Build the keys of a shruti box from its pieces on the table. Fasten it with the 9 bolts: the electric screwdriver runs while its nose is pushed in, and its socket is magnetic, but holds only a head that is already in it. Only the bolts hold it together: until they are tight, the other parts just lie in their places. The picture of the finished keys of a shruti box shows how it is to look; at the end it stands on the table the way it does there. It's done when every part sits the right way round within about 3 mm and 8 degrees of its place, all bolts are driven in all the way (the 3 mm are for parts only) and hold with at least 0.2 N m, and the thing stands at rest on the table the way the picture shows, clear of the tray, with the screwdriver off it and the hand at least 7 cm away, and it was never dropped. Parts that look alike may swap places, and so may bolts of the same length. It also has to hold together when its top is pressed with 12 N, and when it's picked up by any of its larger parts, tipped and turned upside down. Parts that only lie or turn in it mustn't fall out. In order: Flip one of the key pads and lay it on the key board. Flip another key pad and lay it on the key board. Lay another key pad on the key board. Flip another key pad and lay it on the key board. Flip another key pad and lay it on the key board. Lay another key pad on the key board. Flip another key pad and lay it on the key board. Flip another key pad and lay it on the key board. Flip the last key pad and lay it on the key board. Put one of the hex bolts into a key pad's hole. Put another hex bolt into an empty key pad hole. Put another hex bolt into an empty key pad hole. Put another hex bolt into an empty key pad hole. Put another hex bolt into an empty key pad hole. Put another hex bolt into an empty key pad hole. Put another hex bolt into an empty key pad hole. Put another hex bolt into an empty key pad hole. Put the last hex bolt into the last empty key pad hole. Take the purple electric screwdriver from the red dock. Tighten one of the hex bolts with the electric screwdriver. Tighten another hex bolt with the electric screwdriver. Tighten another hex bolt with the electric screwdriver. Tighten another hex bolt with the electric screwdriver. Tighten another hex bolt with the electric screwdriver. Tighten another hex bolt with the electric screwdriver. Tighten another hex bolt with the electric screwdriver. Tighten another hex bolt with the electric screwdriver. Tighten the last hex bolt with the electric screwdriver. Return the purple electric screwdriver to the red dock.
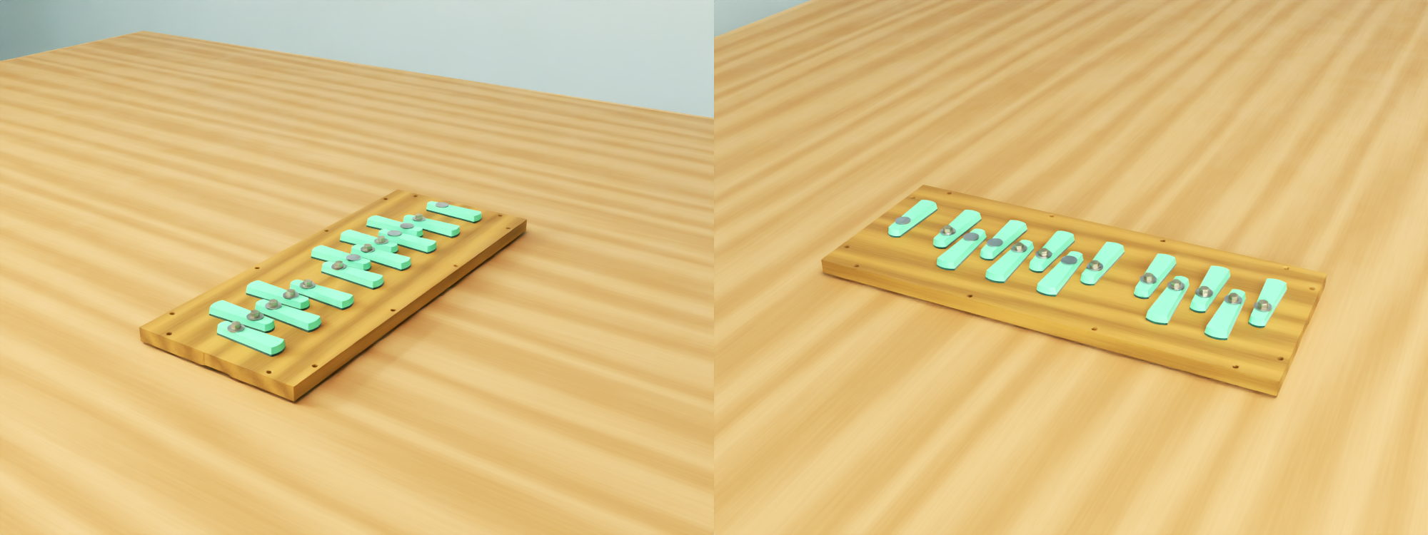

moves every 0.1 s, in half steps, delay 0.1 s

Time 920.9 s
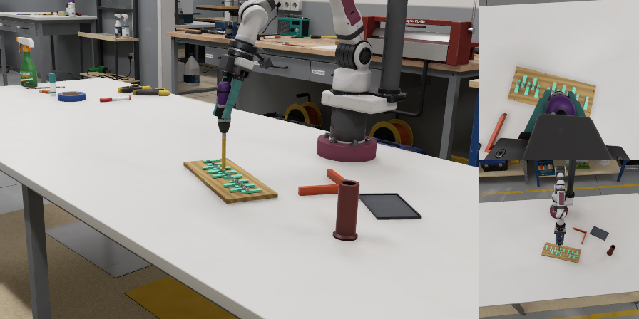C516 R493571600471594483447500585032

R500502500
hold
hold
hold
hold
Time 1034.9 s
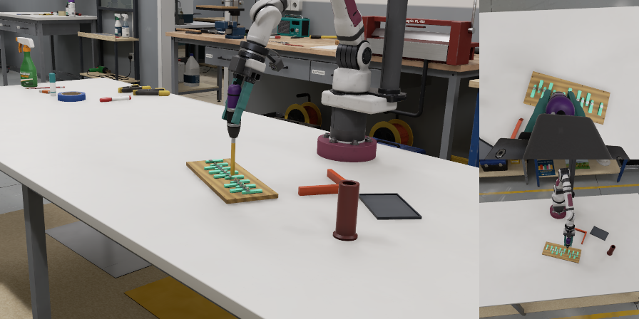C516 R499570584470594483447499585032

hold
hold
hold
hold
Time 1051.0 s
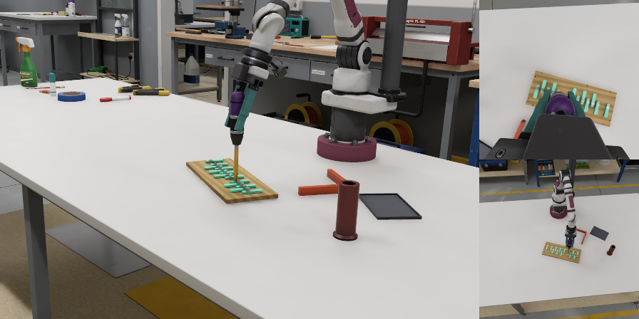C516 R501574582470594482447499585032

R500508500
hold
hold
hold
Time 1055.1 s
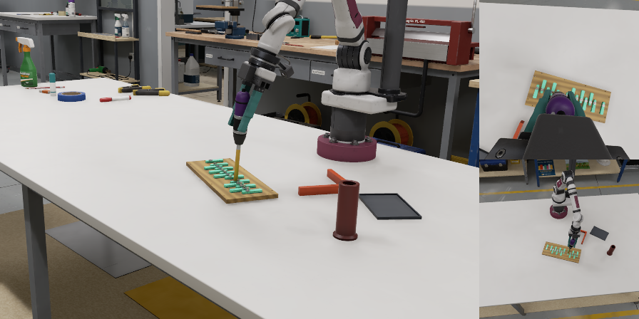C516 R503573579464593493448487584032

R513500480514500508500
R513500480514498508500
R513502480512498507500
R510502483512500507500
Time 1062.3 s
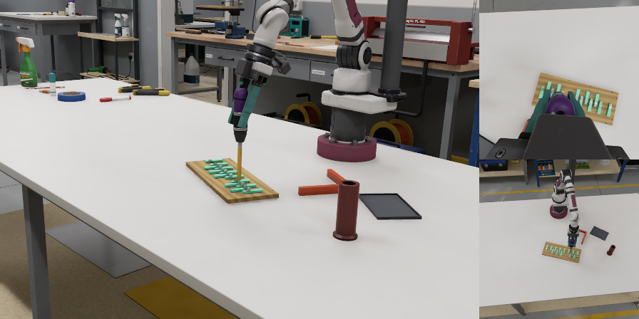C516 R502571578470594483447499585032

hold
hold
hold
R498500499
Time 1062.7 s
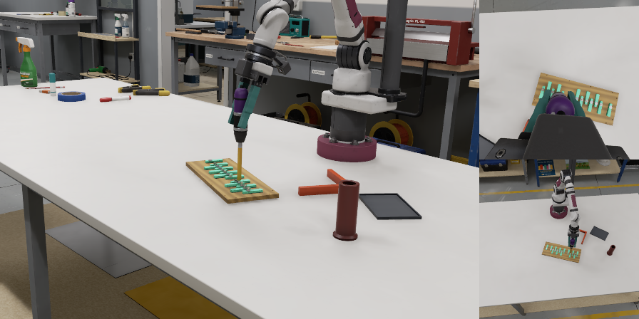C516 R503571578470594483447499585032

hold
R500500500
hold
R502500501
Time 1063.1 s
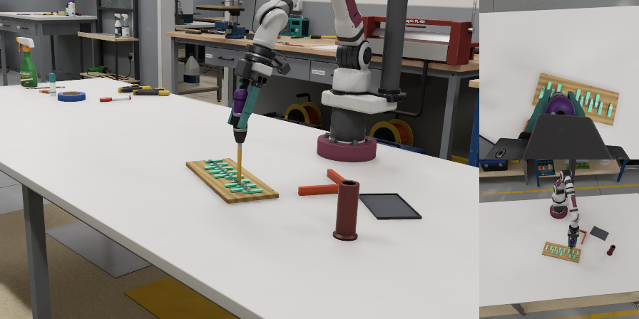C516 R502571578471594483447499585032

hold
hold
hold
hold
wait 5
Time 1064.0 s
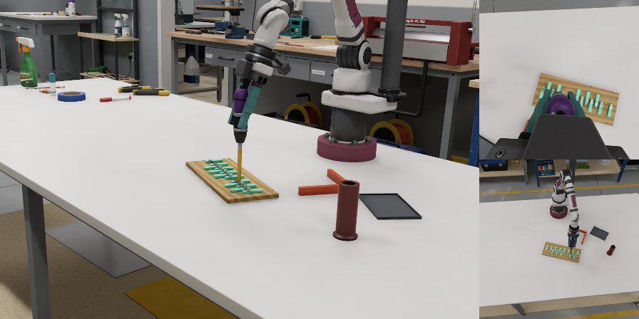C516 R503571578470594483447499585032

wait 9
R500504500
R500506500
R500508500
R500508500
R500508500
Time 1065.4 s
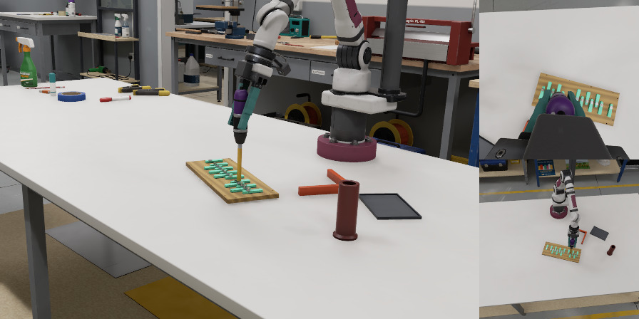C516 R503572578470594483447499585032

R500508500
R500508500
R500508500
R500508500
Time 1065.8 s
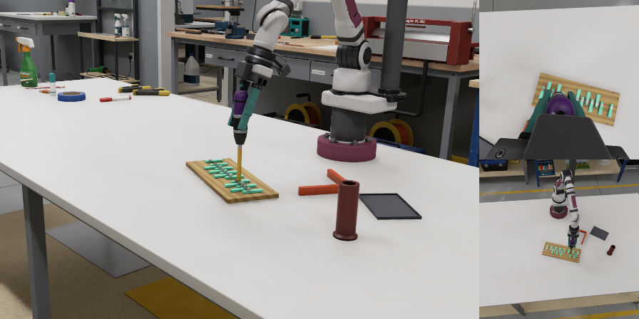C516 R503572578470594483447499585032

hold
R500508500
hold
hold
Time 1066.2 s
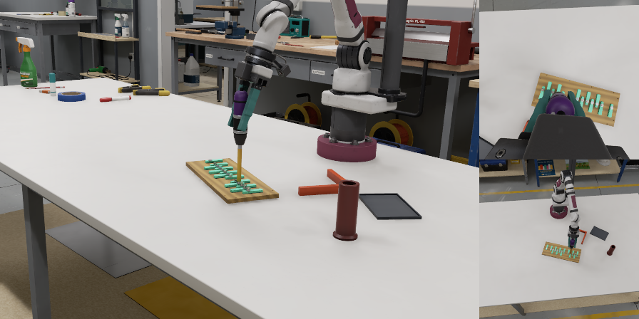C516 R503573578470594483447499585032

hold
R500508500
hold
hold
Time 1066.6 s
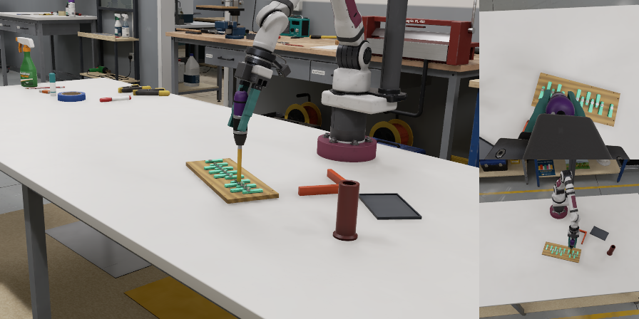C516 R503573578470594483447499585032

hold
hold
R500508500
hold
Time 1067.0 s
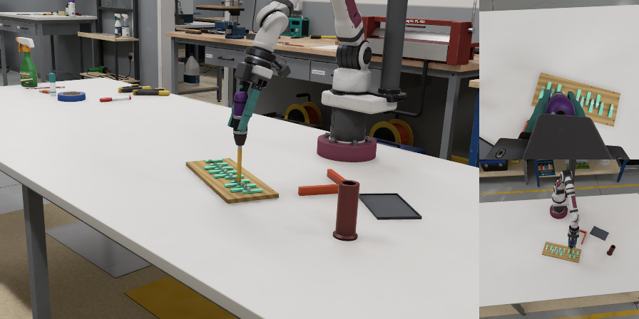C516 R503573578470594483447499585032

hold
R500508500
hold
hold
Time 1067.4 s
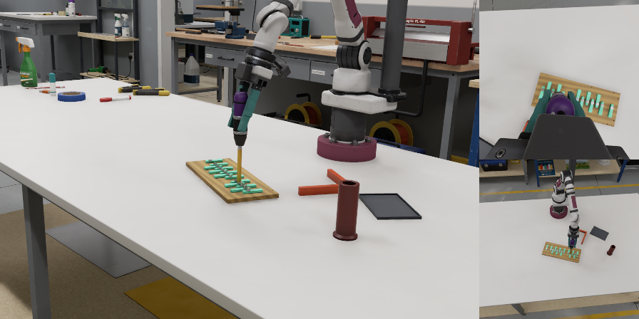C516 R503573578470594483447499585032

R500508500
hold
R502508501
hold
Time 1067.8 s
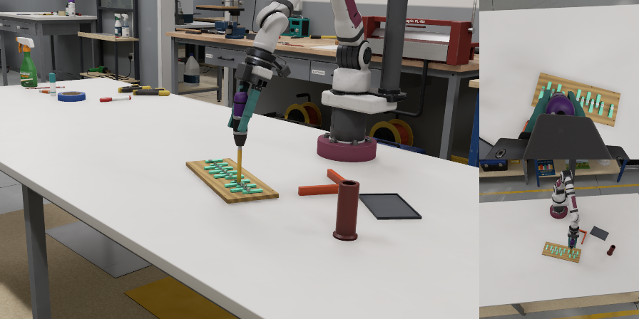C516 R503573578470594483447499585032

hold
R500508500
hold
R500508500
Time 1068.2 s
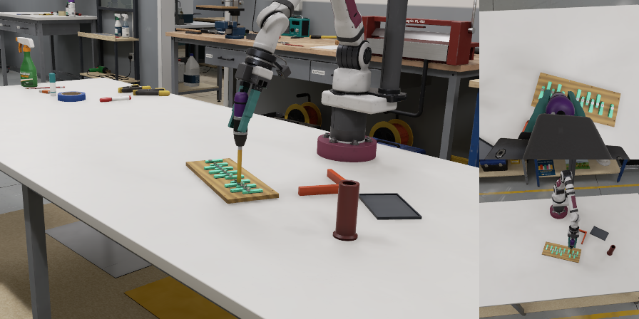C516 R503573578470594483447499585032

hold
R500510500
hold
hold
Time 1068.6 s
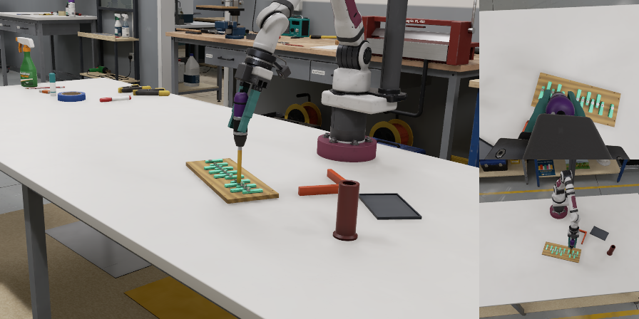C516 R503573578470594483447499585032

hold
hold
hold
hold
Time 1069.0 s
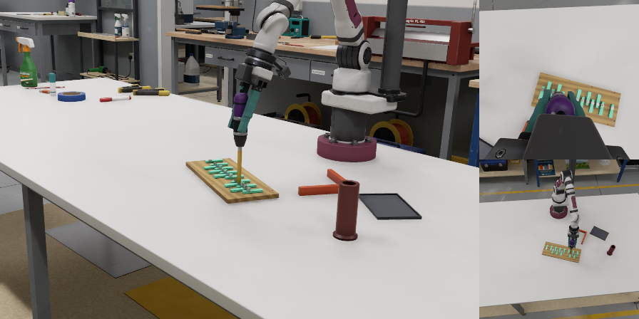C516 R503574578470594483447499585032

R500510500
hold
hold
hold
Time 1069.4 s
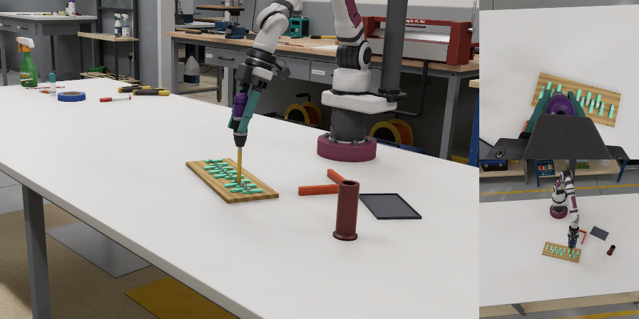C516 R503574578470594483446499584032

hold
hold
hold
hold
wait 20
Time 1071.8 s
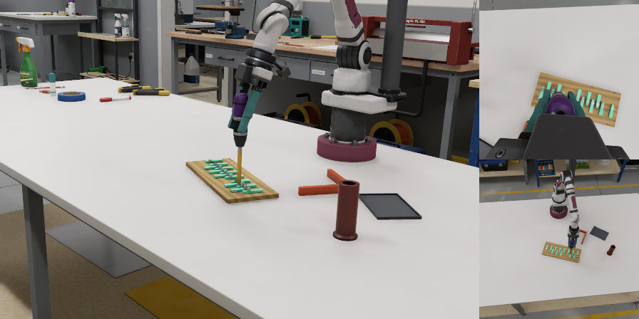C516 R503574578470594483447499585032

hold
hold
hold
hold
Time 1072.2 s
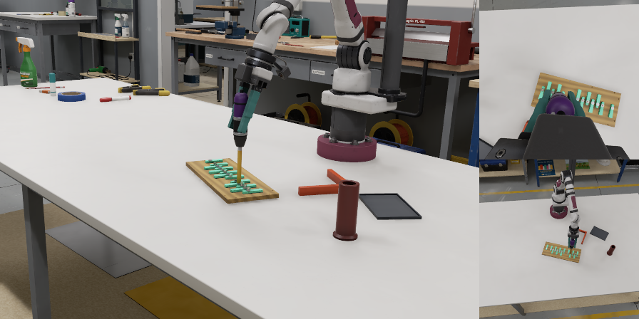C516 R503574578470594483447499585032

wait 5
R500506500
R500500500
R500496500
R500496500
R501498498
R502498494503500502500
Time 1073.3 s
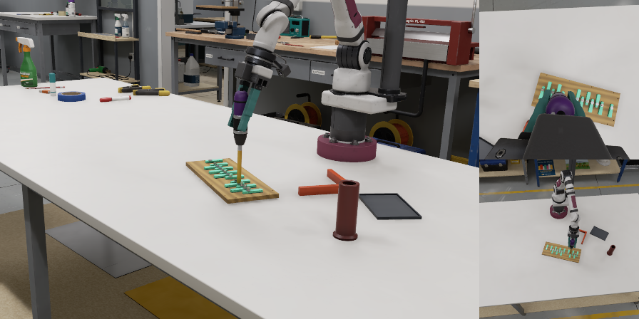C516 R503573578470594483447499585032

R505498486508500503500
R508498483511500506500
R510498480511500508500
R511498478510498510500
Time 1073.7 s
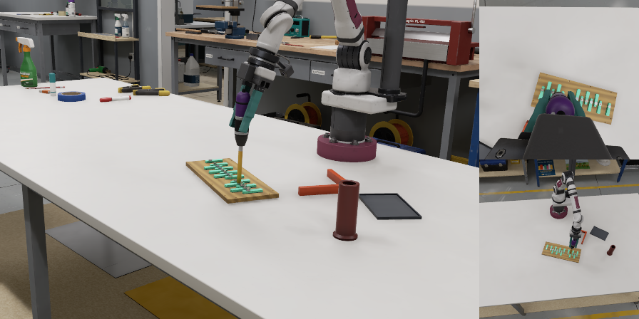C516 R503573576467594490448491585032

R512500477511498508500
R511502478513500510500
R513502480513500510500
R512502481512498507500
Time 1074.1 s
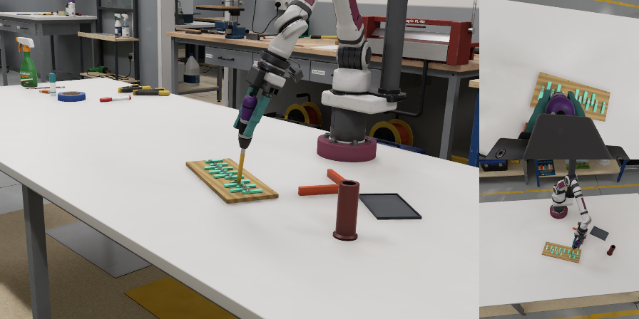C516 R506573571460591501449477583032

R512502484511498506500
R510502487510500507500
R507500490506500505500
R502496497503500502500
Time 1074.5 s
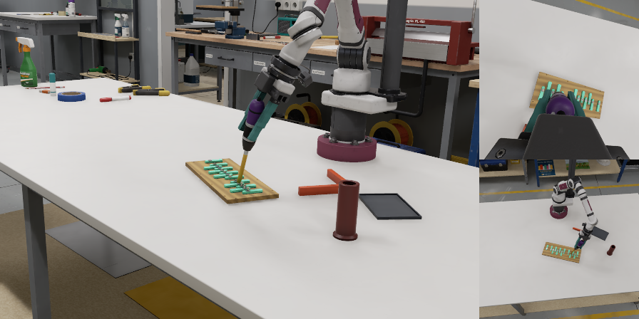C516 R508574568454588509451466580032

R500494500
R500492500
R495488506495500496500
R487482518484500488500
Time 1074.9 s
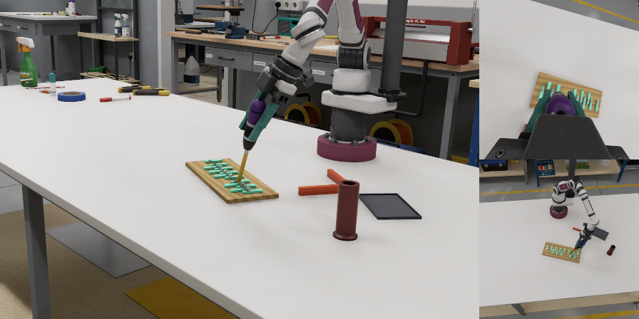C516 R508573568453588510451464579032

R479482524475500484500
R477488528470500483500
R477494528472500484500
R481494526478500486500
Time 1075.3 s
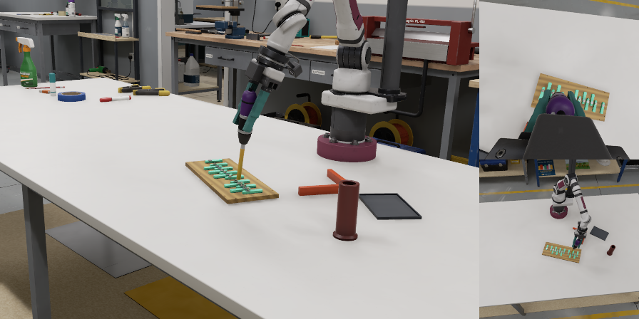C516 R505570572463593495448484584032

R487494518484500491500
R494498508
R498498503498500499500
hold
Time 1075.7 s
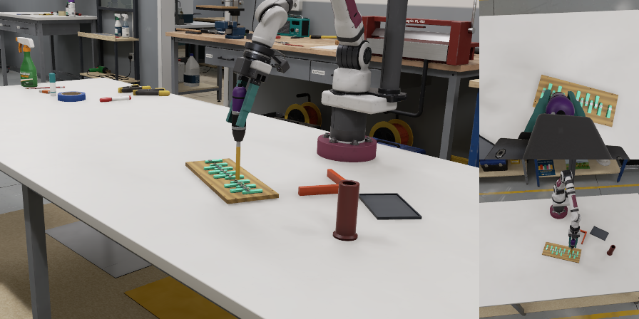C516 R502570576470594483447499585032

R500498500
hold
hold
hold
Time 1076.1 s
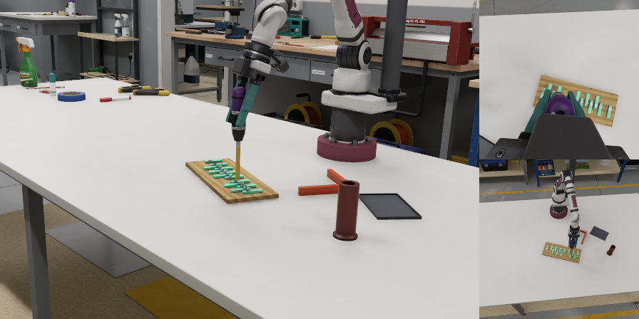C516 R501570576470594483447499585032

hold
hold
hold
hold
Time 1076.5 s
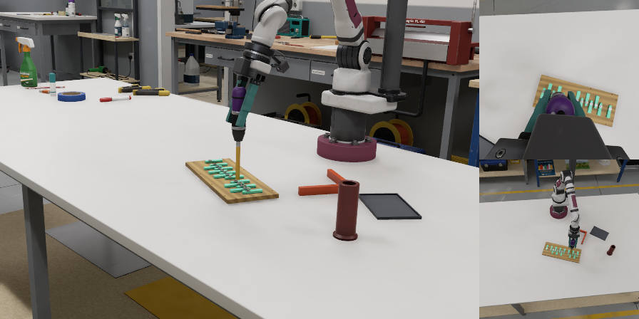C516 R501570576470594483447499585032

hold
hold
hold
hold
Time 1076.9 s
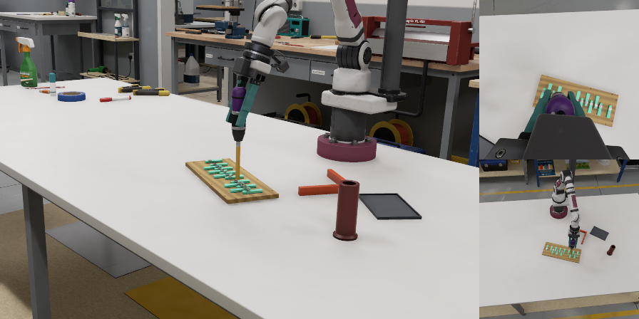C516 R501570576470594483447499585032

hold
hold
hold
hold
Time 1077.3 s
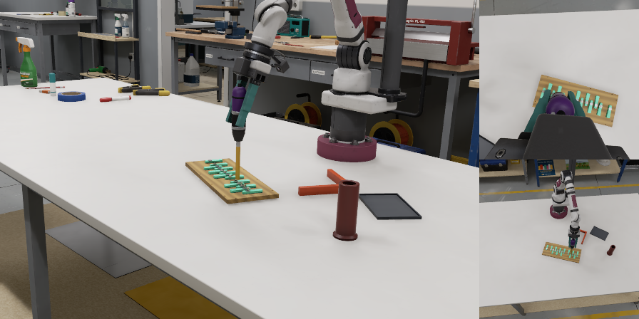C516 R501570576470594483447499585032

hold
hold
hold
hold
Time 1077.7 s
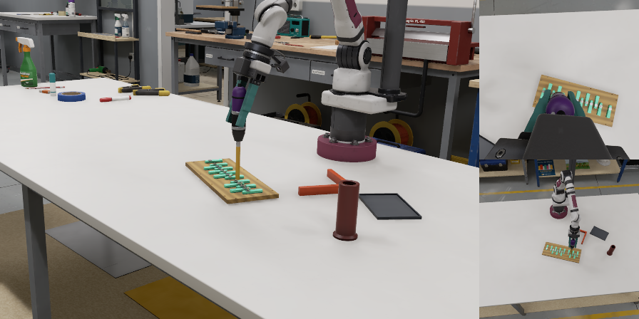C516 R501570576470594483447499585032

hold
hold
hold
hold
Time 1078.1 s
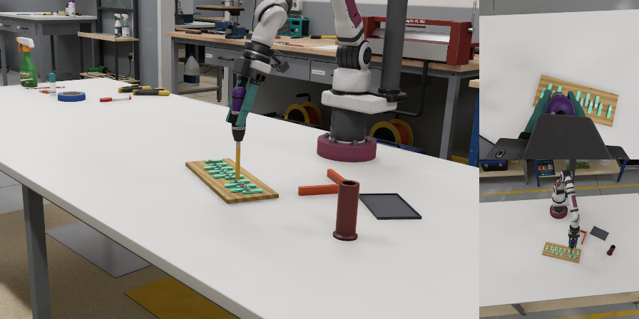C516 R501570576470594483447499585032

R501498498
R505498494
R508498489
R510500487498500499500
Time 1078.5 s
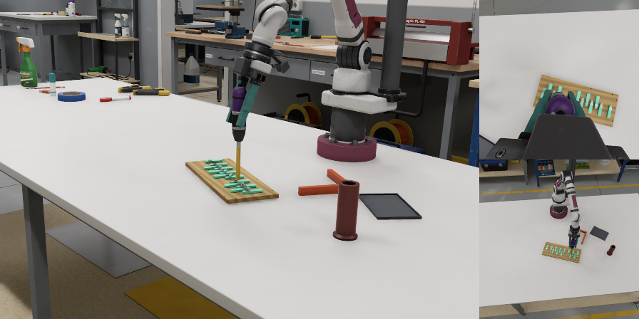C516 R502570576470594483447499585032

R508500489
R505500494
R504500498
hold
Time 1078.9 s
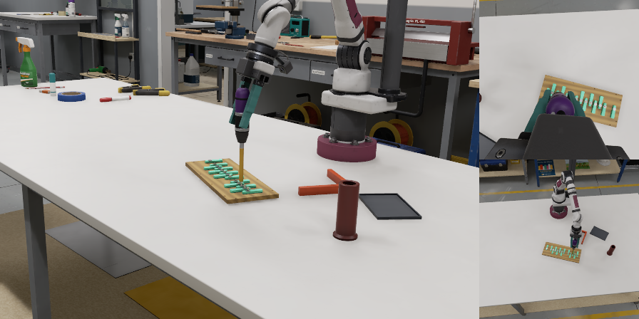C516 R503570573471594482447499585032

hold
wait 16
R502500501
R500502503
hold
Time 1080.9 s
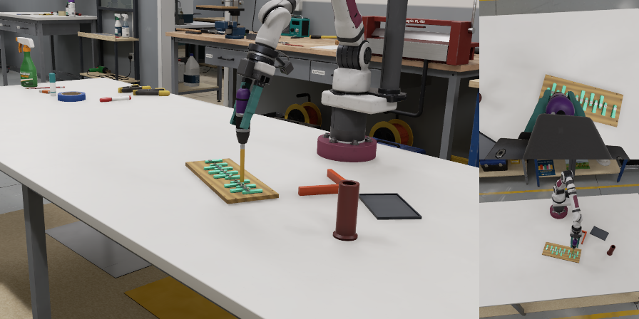C516 R504571573471594482447500585032

R500500500
hold
R498502499
R500502497
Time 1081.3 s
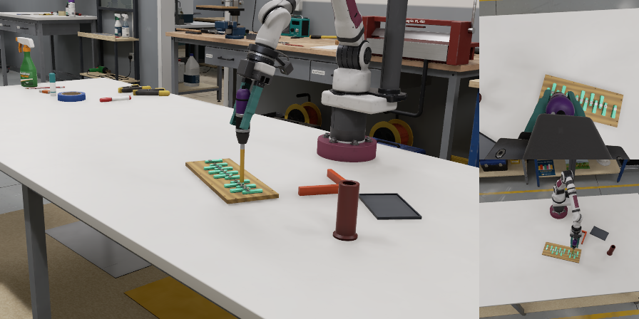C516 R504571573471594482447500585032

hold
hold
R500504500
hold
hold
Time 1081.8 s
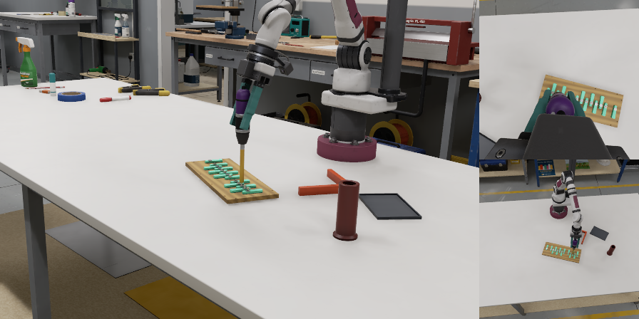C516 R504571573471594482447499585032

hold
hold
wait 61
R502502501
R502500501
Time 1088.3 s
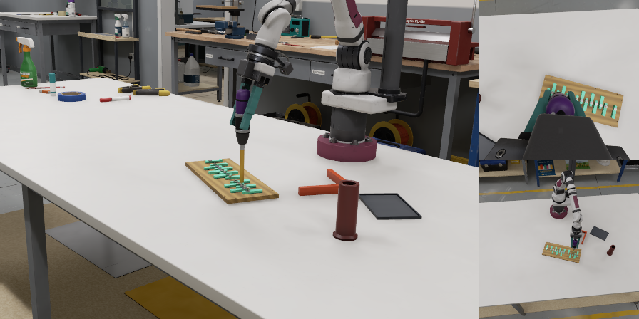C516 R504571573471594482447499585032

hold
hold
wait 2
R500502500
R500504500
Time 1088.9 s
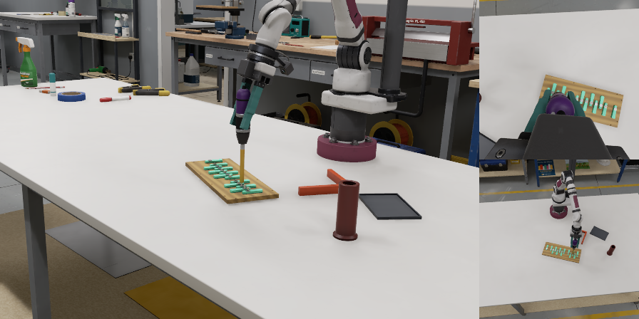C516 R504571573470594482447500585032

hold
hold
hold
hold
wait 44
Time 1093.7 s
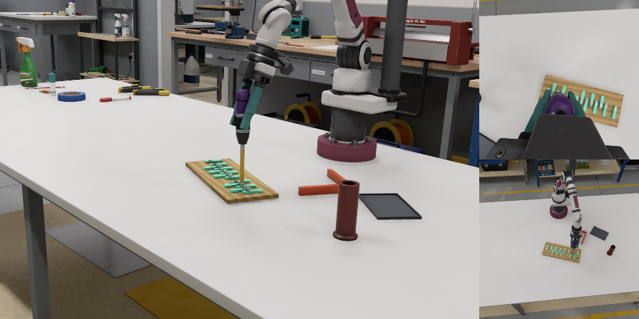C516 R504571573470594482447500585032

hold
hold
hold
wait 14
R502506501
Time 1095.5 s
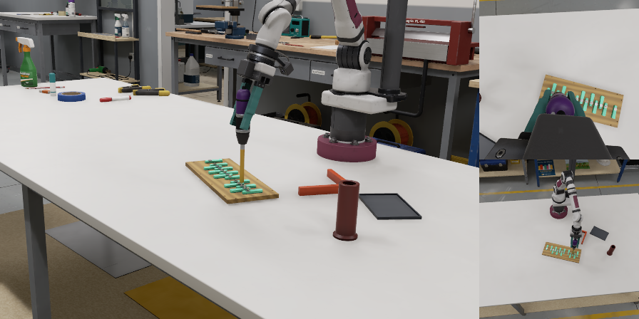C516 R504571573470594482447500585032

R502508501
R500508500
R500510500
R500508500
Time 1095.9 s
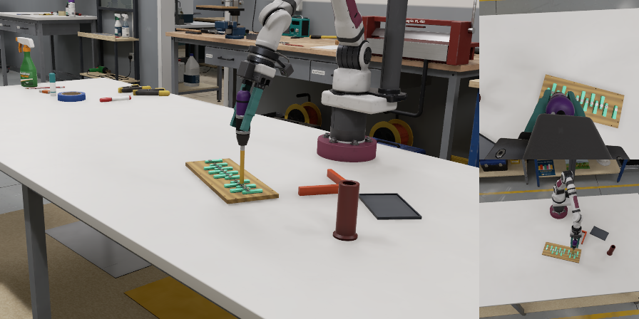C516 R504572573470594482447500585032

R502510501
hold
hold
R500508500
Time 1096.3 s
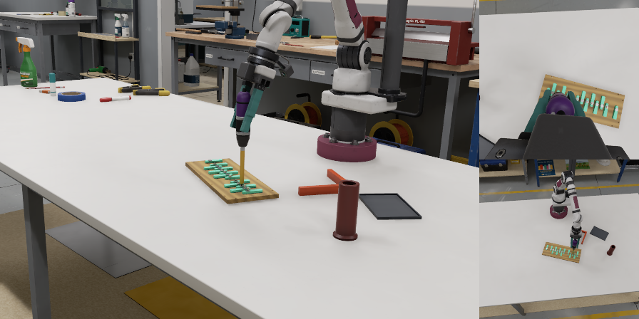C516 R504572573470594482447500585032

R500510500
hold
R500510500
hold
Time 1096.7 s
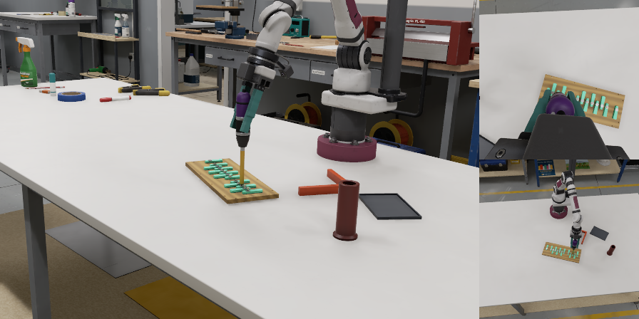C516 R504572573470594482447499585032

hold
hold
hold
R499510502
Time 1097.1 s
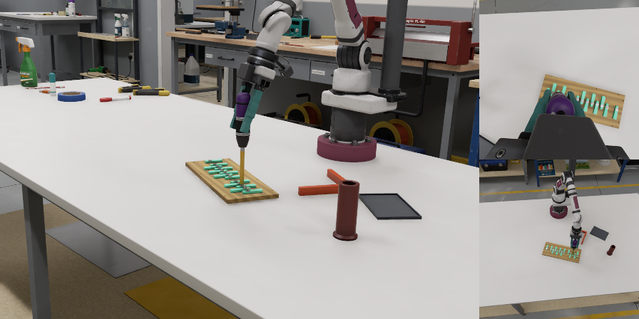C516 R504573573470594482447499585032

hold
hold
hold
hold
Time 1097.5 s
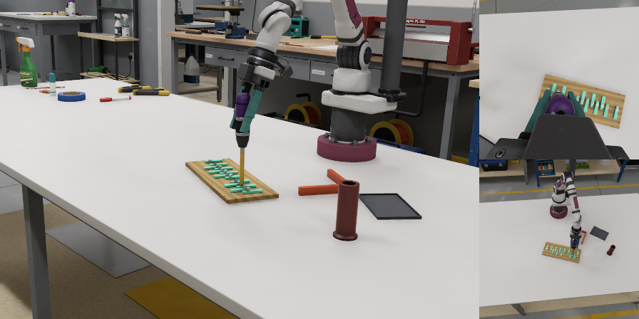C516 R504573573471594482447500585032

hold
hold
hold
R498508499
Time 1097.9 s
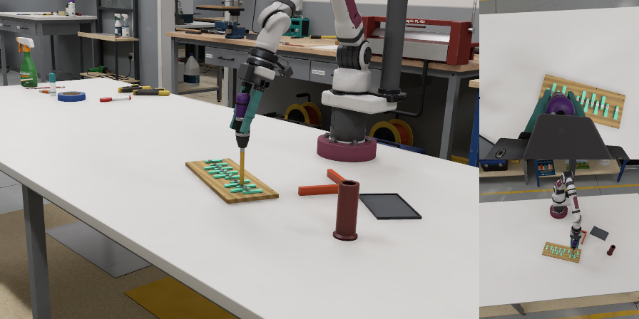C516 R504573573471594482447500585032

hold
hold
hold
R499508502
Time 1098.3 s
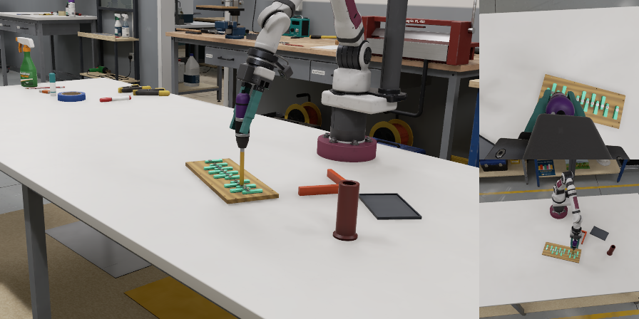C516 R504573573471594482447500585032

hold
hold
hold
R500508500
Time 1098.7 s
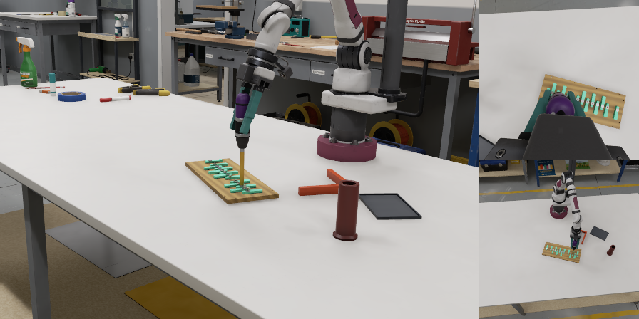C516 R504573573471594482447500585032

hold
hold
R500508500
hold
